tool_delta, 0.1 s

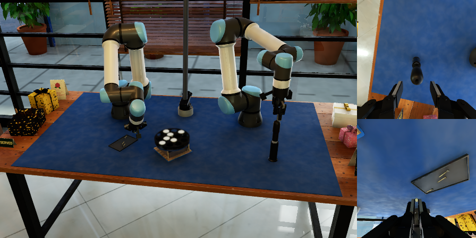R -289 1015 1697, -19 80 56, -96 -3 -28, 6. L 448 831 1493, -1 100 1, -7 -1 100, 55. Camera 1867, -2 49 87, 100 4 0

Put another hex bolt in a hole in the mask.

R503476475501519504494 L500500500
